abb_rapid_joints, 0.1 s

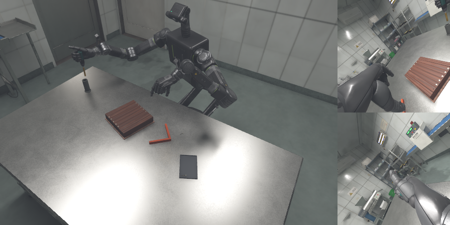R joints 61 33 -24 87 14 -39 119, 752 -279 309, 79 61 1, 61 -79 -1, 0, tips 65 95 80, 22 49 74, 5 47 74, -12 45 74, -29 49 75. L joints 60 68 -16 123 72 -80 26, 488 306 263, 28 -7 -96, -92 25 -29, 55, tips 15 2 124, 15 -92 127, 6 -43 75, -10 -40 66, -21 -39 59. Torso joints 186. Base. Camera 1042 1152 1059, -43 -59 -68, -81 59 1
T_ROB_R: MoveAbsJ [61.0,33.4,-24.0,86.9,14.2,-38.7,119.2], vmax, fine, tool0;
T_ROB_R: g_MoveTo 0.0;
T_ROB_R: Set_thumb [64.9,95.1,79.6];
T_ROB_R: Set_index [22.0,49.1,74.5];
T_ROB_R: Set_middle [4.9,47.4,74.3];
T_ROB_R: Set_ring [-12.1,45.4,73.7];
T_ROB_R: Set_little [-29.1,49.4,75.2];
T_ROB_L: MoveAbsJ [59.9,67.9,-16.0,122.7,71.7,-80.4,25.6], vmax, fine, tool0;
T_ROB_L: g_MoveTo 55.0;
T_ROB_L: Set_thumb [15.0,2.4,124.2];
T_ROB_L: Set_index [14.9,-91.7,126.7];
T_ROB_L: Set_middle [6.2,-43.4,74.5];
T_ROB_L: Set_ring [-9.7,-40.3,65.9];
T_ROB_L: Set_little [-21.1,-38.9,59.4];
Set_torso [185.5];
Set_base [0.0,0.0,0.0];

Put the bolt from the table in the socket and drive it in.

T_ROB_R: MoveAbsJ [58.3,32.5,-21.5,93.2,9.2,-45.0,121.8], vmax, fine, tool0;
T_ROB_R: Set_thumb [64.2,95.1,80.1];
T_ROB_R: Set_index [22.0,48.8,71.9];
T_ROB_R: Set_middle [5.0,48.3,72.0];
T_ROB_R: Set_ring [-12.1,45.5,72.0];
T_ROB_R: Set_little [-29.1,49.2,74.7];
T_ROB_L: MoveAbsJ [50.4,73.5,-11.1,119.9,80.4,-73.3,14.2], vmax, fine, tool0;
T_ROB_L: g_MoveTo 42.2;
T_ROB_L: Set_thumb [15.0,-9.5,115.1];
T_ROB_L: Set_index [14.9,-86.3,119.9];
T_ROB_L: Set_middle [6.2,-43.6,73.9];
T_ROB_L: Set_ring [-9.8,-40.4,65.9];
T_ROB_L: Set_little [-21.0,-38.9,59.1];
